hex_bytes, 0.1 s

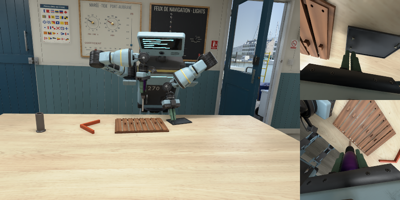R -36 231 1226, 0 100 0, -41 0 -91, 34. L 167 399 1180, 16 87 -46, 94 0 33, 6. Base. Camera 1194, 1 23 97, 100 -4 0

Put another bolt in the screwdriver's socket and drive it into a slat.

800800800800800800FFF7FE8088507F77FE7F0ED5800800800
